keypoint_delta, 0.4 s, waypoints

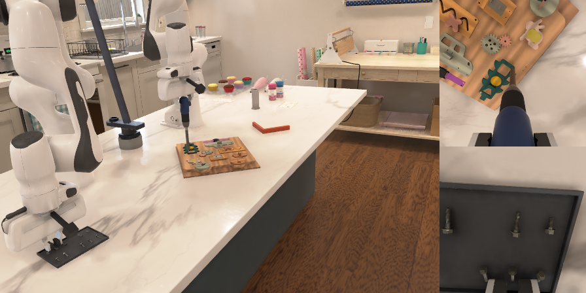R -453 546 837, 0 100 0, -57 0 -82, 10. L -153 351 1411, 0 100 -1, -68 0 -74, 35. Camera 567, -2 35 94, 100 6 0

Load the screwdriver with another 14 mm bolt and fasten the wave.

R500504500504500504498500496 L500503500507499507494499493
